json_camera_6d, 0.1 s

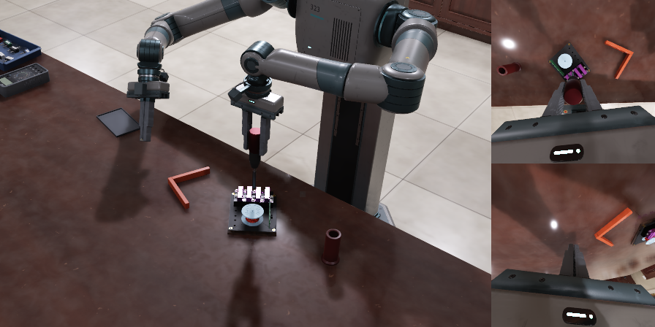R -300 -78 1983, -6 100 -1, 84 5 -54, 2. L 26 -43 1739, -2 80 60, -84 -34 43, 37. Base. Camera 1217, 2 -80 -60
{"right": {"position": [-0.300, -0.078, 1.983], "rotation": [0.540, 0.037, 0.841, 0.840, 0.045, -0.541], "gripper": 0.002}, "left": {"position": [0.026, -0.043, 1.739], "rotation": [-0.543, 0.492, -0.680, -0.839, -0.338, 0.426], "gripper": 0.037}, "base": [0.000, 0.000, 0.000]}

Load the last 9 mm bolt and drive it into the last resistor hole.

{"right": {"position": [-0.258, -0.071, 1.974], "rotation": [0.385, 0.128, 0.914, 0.922, -0.019, -0.386], "gripper": 0.000}, "left": {"position": [0.022, -0.049, 1.741], "rotation": [-0.557, 0.481, -0.677, -0.830, -0.348, 0.436], "gripper": 0.028}, "base": [0.000, 0.000, 0.000]}
